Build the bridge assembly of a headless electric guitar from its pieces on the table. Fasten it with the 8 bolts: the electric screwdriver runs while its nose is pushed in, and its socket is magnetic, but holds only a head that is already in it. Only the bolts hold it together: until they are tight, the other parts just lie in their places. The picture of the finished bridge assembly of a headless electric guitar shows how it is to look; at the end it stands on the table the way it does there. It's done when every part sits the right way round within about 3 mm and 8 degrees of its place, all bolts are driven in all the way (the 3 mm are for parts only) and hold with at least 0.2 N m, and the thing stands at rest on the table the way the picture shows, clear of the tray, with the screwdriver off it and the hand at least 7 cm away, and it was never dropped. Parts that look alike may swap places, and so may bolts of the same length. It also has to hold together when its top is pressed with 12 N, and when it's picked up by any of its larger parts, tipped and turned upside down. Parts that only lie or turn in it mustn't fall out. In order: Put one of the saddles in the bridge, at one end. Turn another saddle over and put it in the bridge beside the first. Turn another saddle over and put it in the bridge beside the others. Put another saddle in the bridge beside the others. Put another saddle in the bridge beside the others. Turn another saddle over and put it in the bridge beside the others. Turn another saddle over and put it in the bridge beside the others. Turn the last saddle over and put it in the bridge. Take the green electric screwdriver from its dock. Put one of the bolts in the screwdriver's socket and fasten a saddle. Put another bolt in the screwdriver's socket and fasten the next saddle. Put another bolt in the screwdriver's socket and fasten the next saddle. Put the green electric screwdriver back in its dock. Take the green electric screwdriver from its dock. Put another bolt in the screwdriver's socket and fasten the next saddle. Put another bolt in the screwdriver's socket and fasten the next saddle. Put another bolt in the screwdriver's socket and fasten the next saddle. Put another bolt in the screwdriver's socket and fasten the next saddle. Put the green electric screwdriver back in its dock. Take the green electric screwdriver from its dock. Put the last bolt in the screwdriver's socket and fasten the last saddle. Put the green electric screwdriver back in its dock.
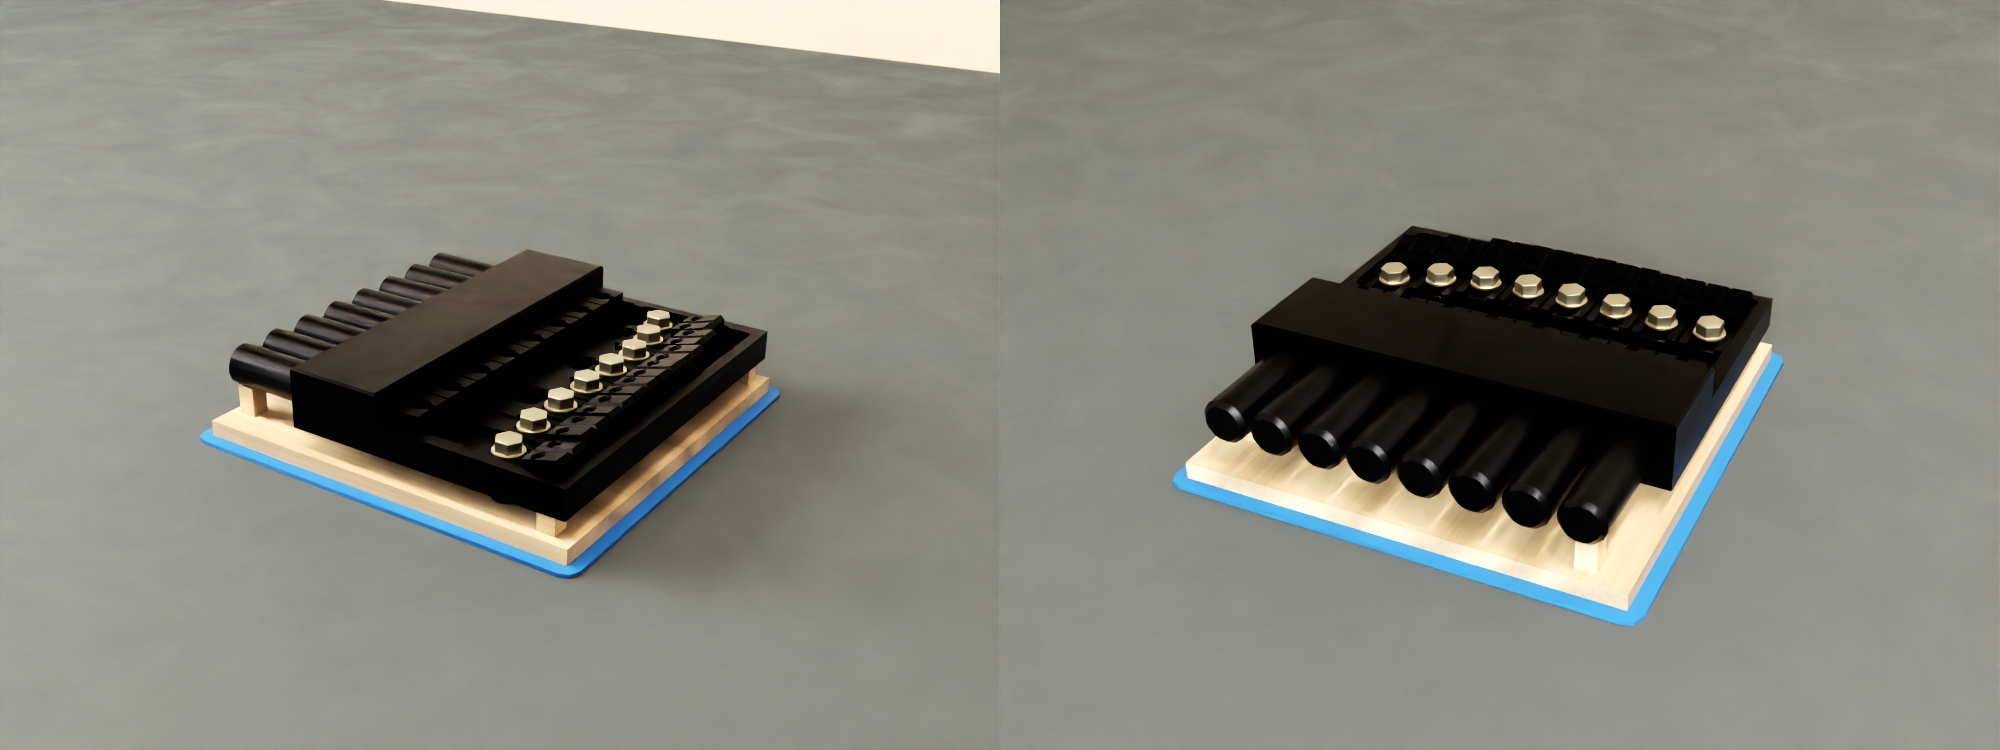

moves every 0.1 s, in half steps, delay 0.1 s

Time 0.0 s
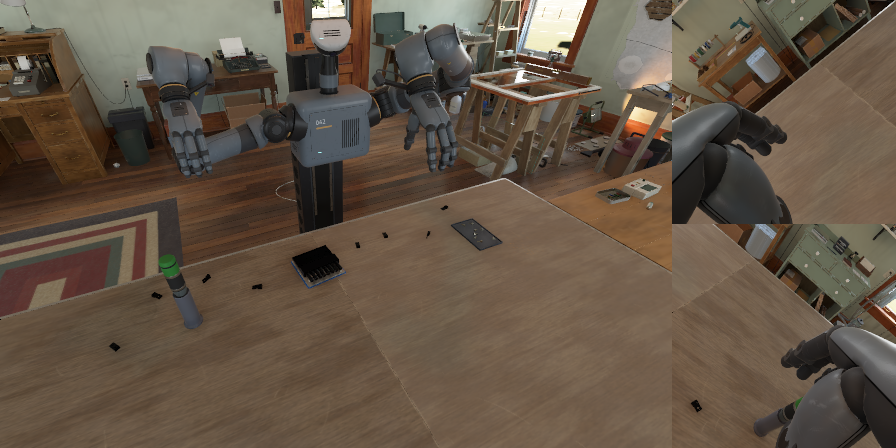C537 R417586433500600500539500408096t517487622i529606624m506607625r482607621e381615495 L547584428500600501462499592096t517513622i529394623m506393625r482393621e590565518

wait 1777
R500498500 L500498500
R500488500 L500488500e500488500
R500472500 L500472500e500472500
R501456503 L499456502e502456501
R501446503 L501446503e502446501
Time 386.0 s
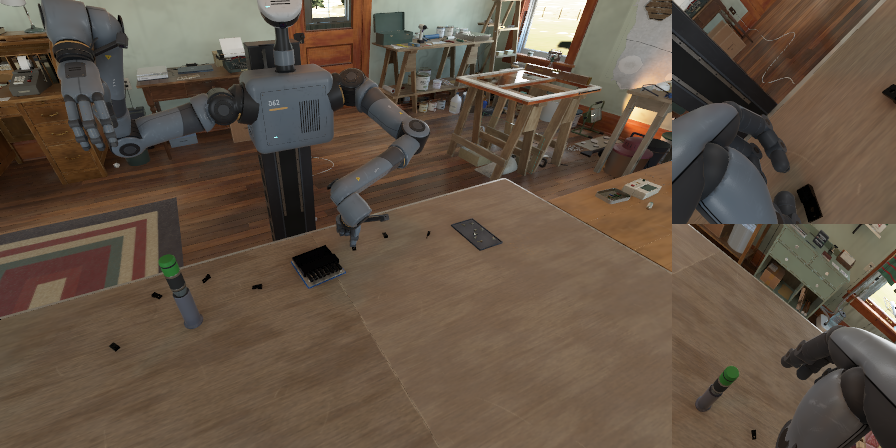C537 R379563419500600500537500407096t517487622i529606623m506607625r482607621e345592480 L510674458500600500520500402006t518469607i525438608m506456573r487460564e559604502

L504506500500492500500t499502501i500498501m500500502r500500503
L504506500500492500500t499503501
L505506498498492499500m500500503
L505508498498494499500
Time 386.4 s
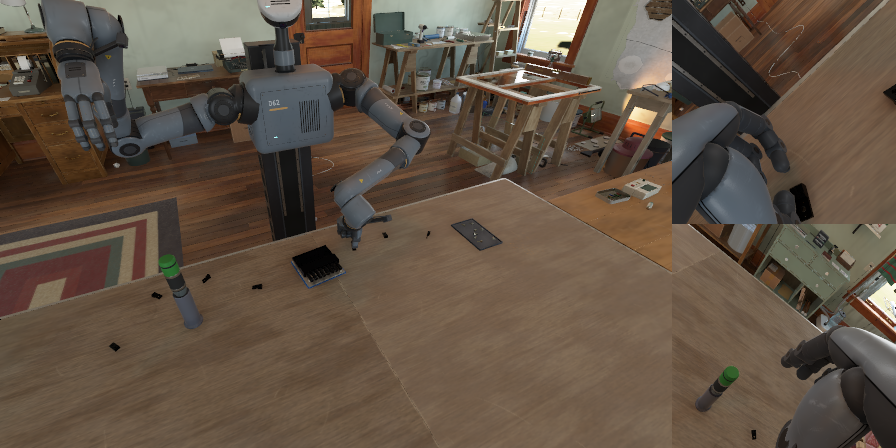C537 R379563419500600500537500407096t517487622i529606623m506607625r482607621e345592480 L511675458500600500526500404007t517470607i525437608m506456574r487460566e560605503

L503508499
L500508500
L498508499
L500508500
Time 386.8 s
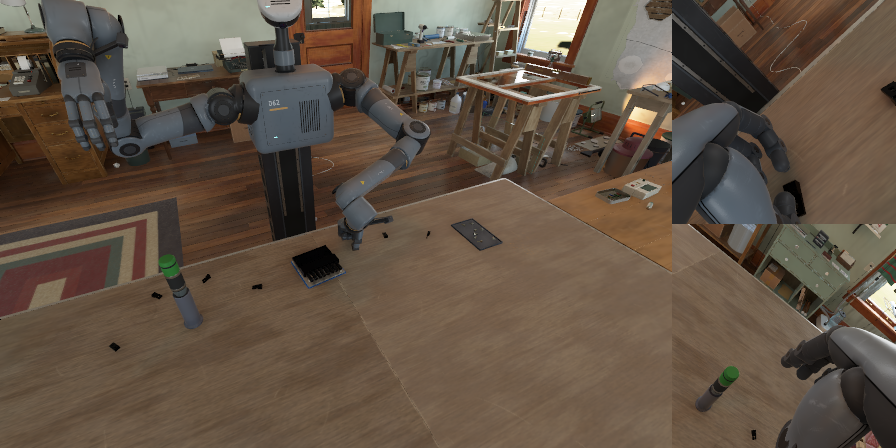C537 R379563419500600500537500407096t517487622i529606623m506607625r482607621e345592480 L512677457500600500528500404008t517471607i525436609m506456575r487460567e560605503

hold
L499504502
L499504502
hold
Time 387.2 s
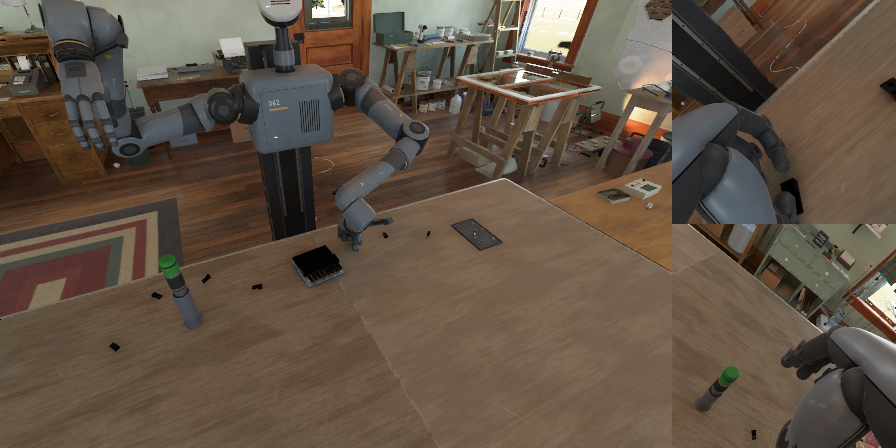C537 R379563419500600500537500407096t517487622i529606623m506607625r482607621e345592480 L512678457500600500528500404008t517471607i525436609m506456575r487460567e559606503

L502502501
L502504501
L500504500
L500504500
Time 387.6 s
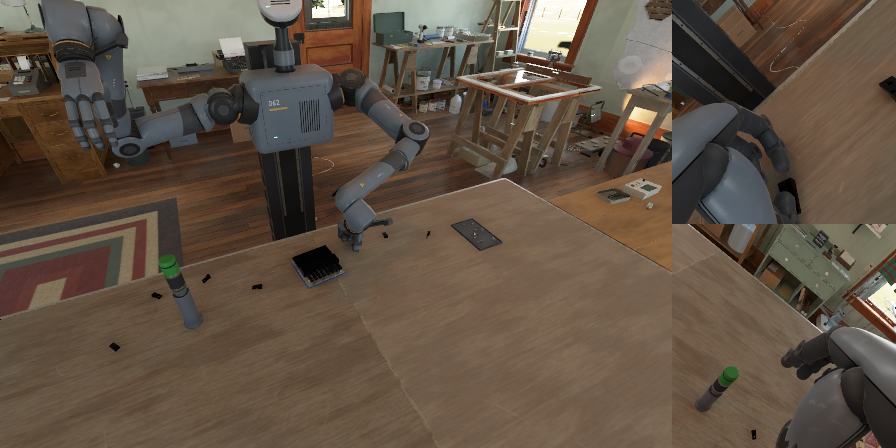C537 R379563419500600500537500407096t517487622i529606623m506607625r482607621e345592480 L512679457500600500528500404008t517471607i525436609m506456575r487460567e559606503

L500504500
L500504500
L500500500
Lt500501501
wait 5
Lt500501501
hold
hold
hold
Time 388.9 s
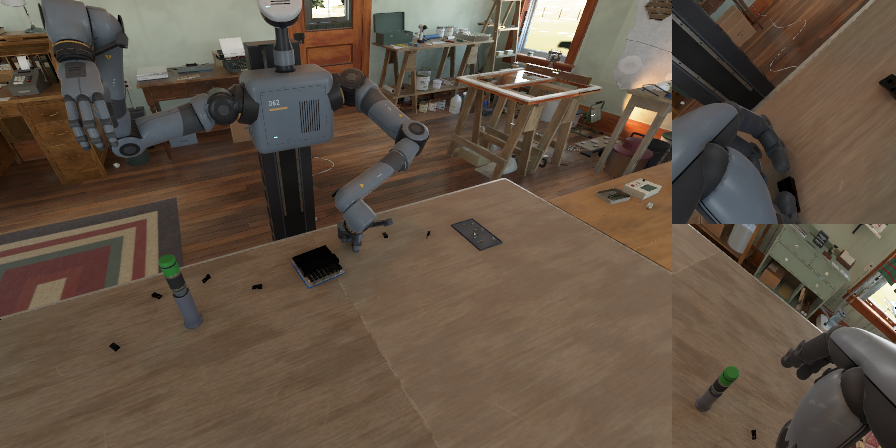C537 R379563419500600500537500407096t517487622i529606623m506607625r482607621e345592480 L512679457500600500528500404008t517471608i525436609m506456575r487460567e559606503

Lt500499500i500502500
Lt500496500i500504500
Li500504500
L499502502i500505500
Lt500498500i500505500
Lt500498500i500505500
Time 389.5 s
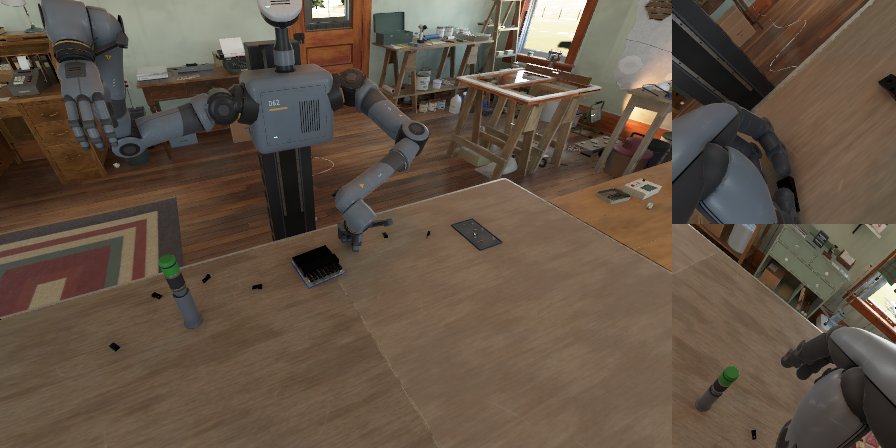C537 R379563419500600500537500407096t517487622i529606623m506607625r482607621e345592480 L512679457500600500528500404003t517467607i525441609m506456575r487460567e559606503

Lt500502500i500505500
Lt500501500i500501500
Lt500498499i500502498m500500498r500500498
Lt500496499m500500497r500500497
Lt501495499i500503499
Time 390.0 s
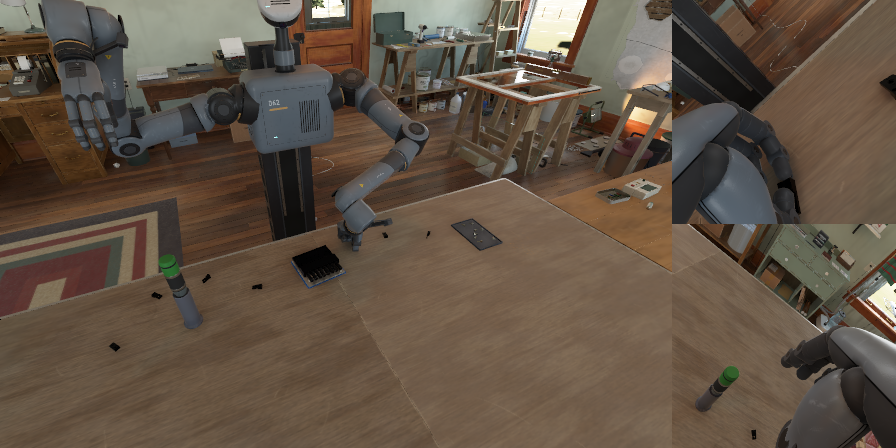C537 R379562419500600500537500407096t517487622i529606623m506607625r482607621e345592480 L512679458500600500528500404001t517467607i525445609m506456574r487460567e559607503

Li500504499m500500497r500500497
Lm500500497
Li500504498r500499498
Lr500499498
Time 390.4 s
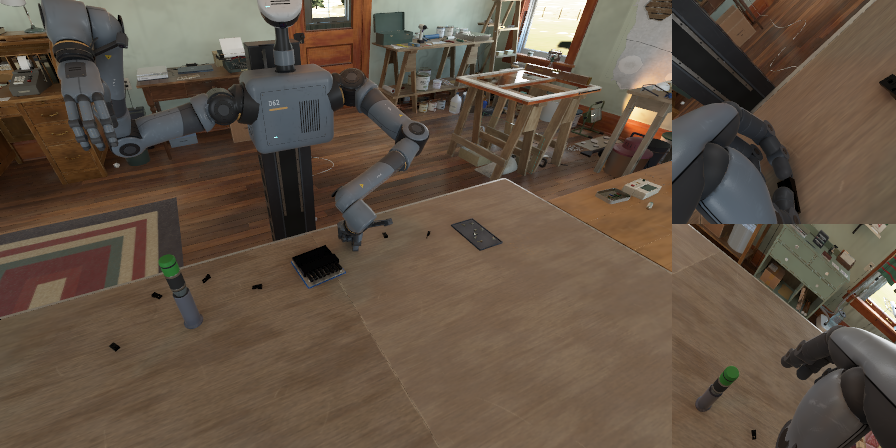C537 R379562419500600500537500407096t517487622i529606623m506607625r482607621e345592480 L512679457500600500528500404000t517467607i525444609m506456570r487460563e559606503

Lm500500499
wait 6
L500500500
L500496500
L502490501
L502484501i500504497
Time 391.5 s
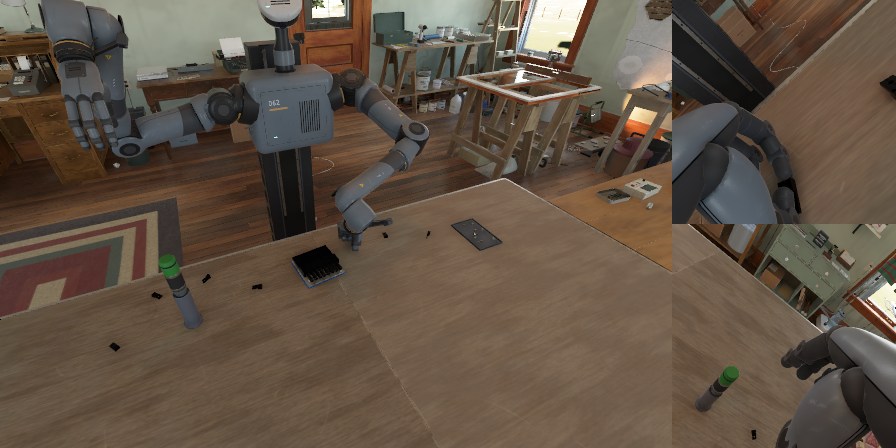C537 R379563419500600500537500407096t517487622i529606623m506607625r482607621e345592480 L512679457500600500528500404000t517466608i525444609m506456569r487459561e559606503

L500478500t501494498i500506497m500500499r500499499
L499474497t501493497m500500498r500499498
L499474497i500506497m500500497r500499498
L500482500t501492496i499507496m500500497r500500498
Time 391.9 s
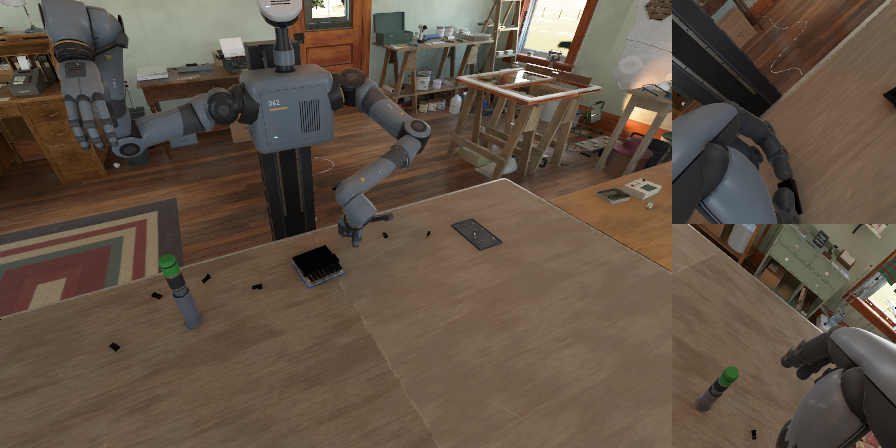C537 R379562419500600500537500407096t517487622i529606623m506607625r482607621e345592480 L512674457500600500528500404000t517467608i525445609m506456567r487458559e560605503

Lr500500498
Lm500499498
Lr500499499
Lr500499499
hold
